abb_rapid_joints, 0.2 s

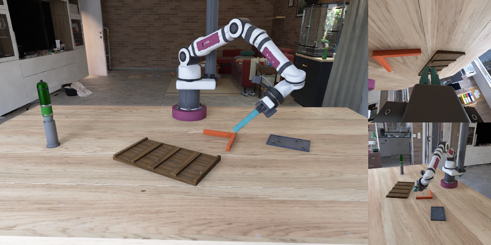R joints -42 61 69 -70 101 -47, 406 166 93, 12 -74 -66, 94 -13 31, 6. Camera 1231 17 410, -94 -3 -34, -3 100 0
MoveAbsJ [-42.4,60.9,68.6,-70.2,101.3,-47.1], vmax, fine, tool0;
g_MoveTo 6.2;

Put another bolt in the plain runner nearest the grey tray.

MoveAbsJ [-40.3,65.3,64.8,-77.4,108.6,-57.1], vmax, fine, tool0;
g_MoveTo 5.3;
